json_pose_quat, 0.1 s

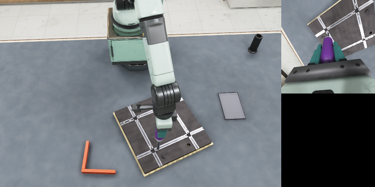R 527 67 181, 0 0 -100, -100 -4 0, 34. Camera 1001 -31 1071, -58 3 -81, 5 100 0
{"arm": {"position": [0.527, 0.067, 0.181], "rotation": [0.001, 0.721, -0.693, 0.001], "gripper": 0.034}}

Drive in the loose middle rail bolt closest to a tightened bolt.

{"arm": {"position": [0.526, 0.067, 0.178], "gripper": 0.025}}
